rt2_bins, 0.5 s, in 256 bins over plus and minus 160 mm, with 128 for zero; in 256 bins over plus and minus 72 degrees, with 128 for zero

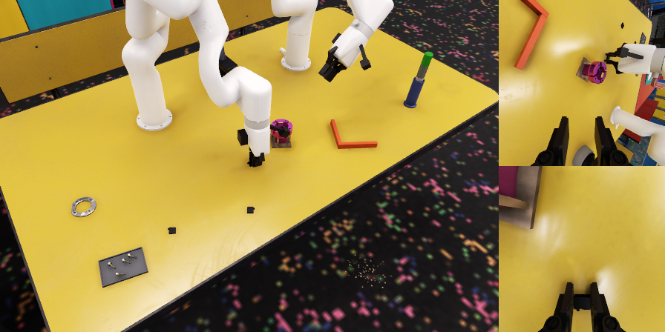R 444 -158 787, 0 -1 -100, 96 -27 0, 19. L 386 180 949, -1 -71 -71, 1 -71 71, 31. Camera 1148 -681 1674, -56 40 -73, 57 82 1

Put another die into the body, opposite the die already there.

0 126 128 163 133 129 112 255 128 120 128 128 128 128 207
